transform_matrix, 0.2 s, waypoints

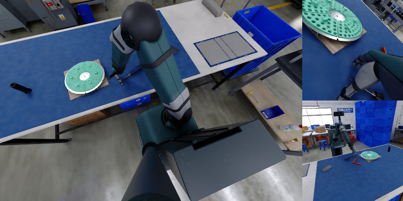R 484 251 31, -22 3 -98, 93 30 -20, 94, tips 15 -8 124, 21 101 125, 4 101 126. Base. Camera -7 155 707, 34 -12 -93, -33 -95 0
matrix: -0.291 0.932 -0.217 0.484 0.952 0.305 0.030 0.251 0.094 -0.197 -0.976 0.031; gripper: 0.094; thumb: 0.015 -0.008 0.124; index: 0.021 0.101 0.125; middle: 0.004 0.101 0.126
base: 0.000 0.000 0.000

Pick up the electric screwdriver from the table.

matrix: -0.297 0.934 -0.200 0.488 0.951 0.308 0.024 0.242 0.084 -0.183 -0.979 0.051; gripper: 0.073; thumb: 0.015 0.003 0.124; index: 0.021 0.088 0.126; middle: 0.004 0.090 0.126
